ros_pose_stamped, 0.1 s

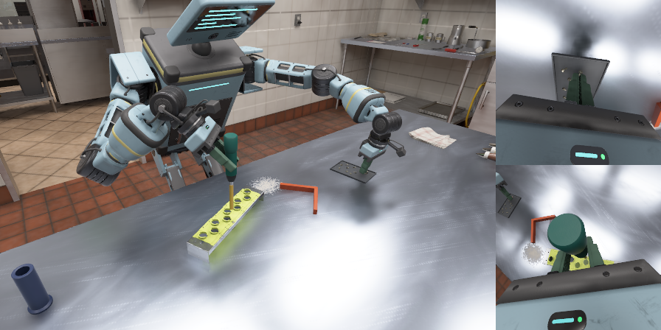R 596 -185 236, 49 50 -71, 71 -70 0, 29. L 625 392 26, -21 -1 -98, 6 -100 0, 2. Base. Camera 1145 -542 601, -70 52 -49, 60 80 0
right_pose: {position: {x: 0.5961, y: -0.1853, z: 0.2361}, orientation: {x: -0.854, y: -0.356, z: -0.349, w: 0.148}}
right_gripper: {position: 0.0290}
left_pose: {position: {x: 0.6253, y: 0.3915, z: 0.0258}, orientation: {x: 0.994, y: 0.029, z: -0.105, w: 0.004}}
left_gripper: {position: 0.0016}
base: {forward: 0.0000, left: 0.0000, turn_left: 0.000}

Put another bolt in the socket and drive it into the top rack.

right_pose: {position: {x: 0.5805, y: -0.1818, z: 0.2369}, orientation: {x: -0.890, y: -0.268, z: -0.354, w: 0.108}}
right_gripper: {position: 0.0000}
left_pose: {position: {x: 0.6219, y: 0.3772, z: 0.0470}, orientation: {x: 0.995, y: 0.013, z: -0.093, w: 0.019}}
left_gripper: {position: 0.0000}
